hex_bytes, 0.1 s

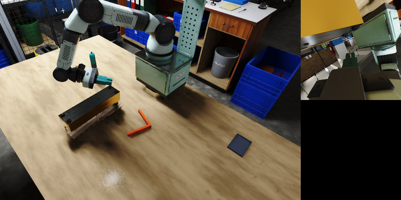R -179 601 764, 97 23 2, 3 -21 98, 5. Camera 790, 3 68 73, 100 -4 0

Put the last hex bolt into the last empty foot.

84A8B17AE88A75879CFF5
